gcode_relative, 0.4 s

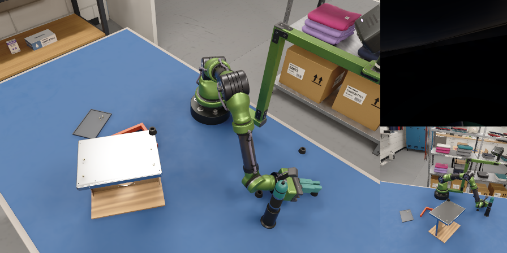R 47 509 38, -74 63 -23, -65 -76 1, 6. Camera 737 625 913, -49 -49 -72, -72 70 1

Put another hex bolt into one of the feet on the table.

G91 G1 X0.5 Y0.0 Z-2.2 A0.0 B0.0 C0.0 S0.1
